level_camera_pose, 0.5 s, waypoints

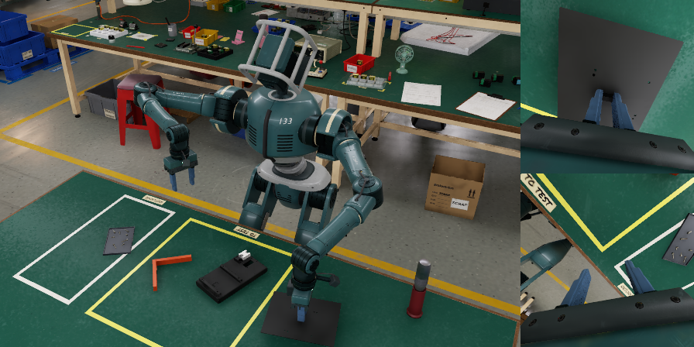R -288 1031 1569, 0 100 0, -81 0 -59, 60. L 112 1142 1051, 0 100 0, -25 0 -97, 18. Base. Camera 1202, 0 53 85, 100 1 0
R428758642500600500419500441060 L528785513500600500475500403018 B500500500

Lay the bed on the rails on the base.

L517781517499600500430500428000
